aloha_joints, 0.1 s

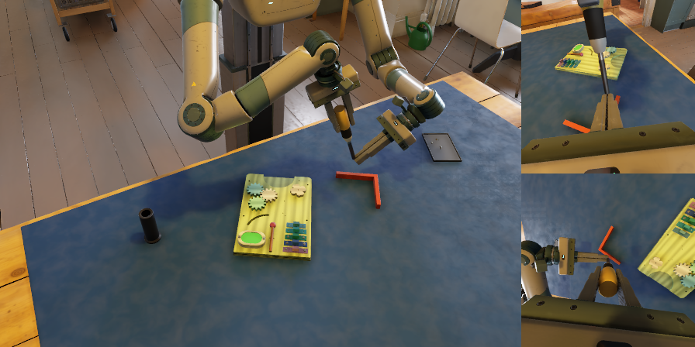R joints 45 25 -55 126 -120 100 91, 470 -17 1005, 7 35 -93, -19 -91 -36, 34. L joints 13 17 -19 96 71 -91 107, 482 55 851, -14 -77 -63, -98 18 1, 2. Torso joints 846. Base. Camera 1206 -673 1736, -64 34 -69, 47 88 0
[0.235, 0.300, -0.324, 1.681, 1.238, -1.588, 1.863, 0.01, 0.786, 0.434, -0.959, 2.191, -2.095, 1.740, 1.594, 0.27, 0.846, 0.000, 0.000, 0.000]

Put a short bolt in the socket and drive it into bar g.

[0.234, 0.301, -0.322, 1.682, 1.240, -1.587, 1.863, 0.00, 0.787, 0.434, -0.958, 2.191, -2.092, 1.742, 1.595, 0.00, 0.846, 0.000, 0.000, 0.000]
